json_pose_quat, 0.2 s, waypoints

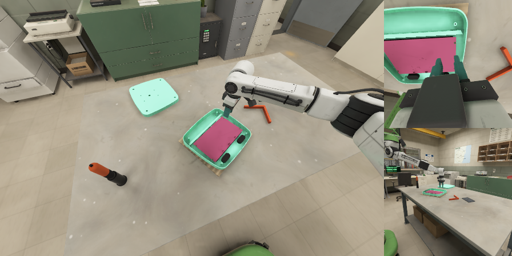R 866 -157 878, 0 0 -100, 57 -82 0, 30. Base. Head -20 56. Camera 509 171 1398, 52 -19 -83, -34 -94 0
{"arm": {"position": [0.866, -0.157, 0.878], "rotation": [0.001, -0.955, -0.298, 0.000], "gripper": 0.030}, "base": [0.000, 0.000, 0.000], "head": [-0.347, 0.979]}

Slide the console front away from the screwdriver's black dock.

{"arm": {"position": [0.847, -0.204, 0.867], "rotation": [0.001, -0.974, -0.226, 0.000]}}
